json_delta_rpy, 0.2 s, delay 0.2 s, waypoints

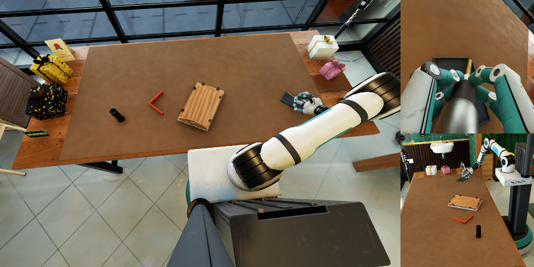R 490 -493 59, 84 15 -52, 0 -96 -27, 19, tips 0 -21 143, 16 -6 141, 9 12 140, -10 13 142, -19 -7 143. Base. Camera -2 178 837, 38 -4 -92, -10 -100 0

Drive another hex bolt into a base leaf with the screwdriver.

{"arm": {"position": {"x": 2.0, "y": -0.2, "z": 4.0}, "rotation": {"roll": -0.2, "pitch": 0.5, "yaw": 0.0}, "grip": 0.03, "thumb": {"thumb_x": -1.0, "thumb_y": 19.6, "thumb_z": -12.8}, "index": {"index_x": -23.5, "index_y": 4.9, "index_z": -16.6}, "middle": {"middle_x": -10.8, "middle_y": -16.8, "middle_z": -13.7}, "ring": {"ring_x": 11.1, "ring_y": -18.0, "ring_z": -14.1}, "little": {"little_x": 25.2, "little_y": 4.5, "little_z": -17.1}}, "base": {"forward": 0.3, "left": 0.5, "turn_left": 0.0}}
